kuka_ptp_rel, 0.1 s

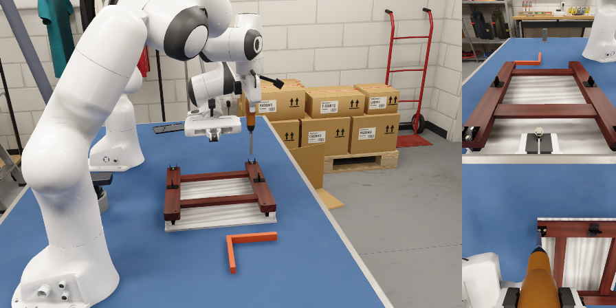R joints 9 34 47 94 -28 64 63, 520 133 257, 2 1 -100, 0 -100 -1, 35. L joints -40 15 39 155 82 68 15, 399 182 142, 0 -97 -24, -100 0 -1, 2. Camera 319 -1138 618, 9 92 -38, 99 -11 -3

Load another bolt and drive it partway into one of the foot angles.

R: PTP_REL {A1 -0.07, A2 -0.87, A3 0.41, A4 0.00, A5 0.64, A6 0.69, A7 0.00}
R: GRIP(0.0)
L: GRIP(0.1)
